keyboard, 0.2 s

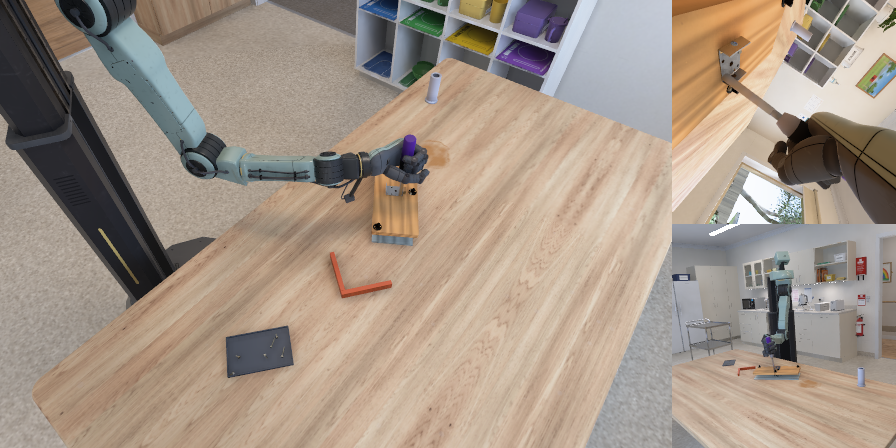R 241 751 769, 90 8 -43, 44 -7 90, 0, tips 44 76 123, 27 49 77, 7 48 77, -13 45 71. Base. Camera 945, 0 78 63, 100 0 0

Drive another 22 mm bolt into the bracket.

> a3 f5 s14 i6 l1
